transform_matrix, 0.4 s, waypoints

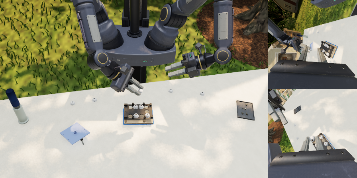R 478 43 186, -1 72 -69, 86 -35 -37, 21. L 407 172 235, 0 -91 -41, -17 41 -90, 33. Base. Camera 1233 56 920, -72 -3 -69, -5 100 0
right matrix: 0.509 0.861 -0.009 0.478 0.600 -0.347 0.721 0.043 0.618 -0.372 -0.693 0.186; gripper: 0.021
left matrix: -0.986 -0.167 -0.005 0.407 -0.065 0.409 -0.910 0.172 0.154 -0.897 -0.415 0.235; gripper: 0.033
base: 0.000 0.000 0.000

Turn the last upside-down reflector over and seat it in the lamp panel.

right matrix: 0.373 0.928 -0.010 0.490 0.882 -0.351 0.313 0.057 0.287 -0.125 -0.950 0.119; gripper: 0.018
left matrix: -0.971 0.240 -0.005 0.372 0.162 0.637 -0.753 0.234 -0.177 -0.732 -0.657 0.191
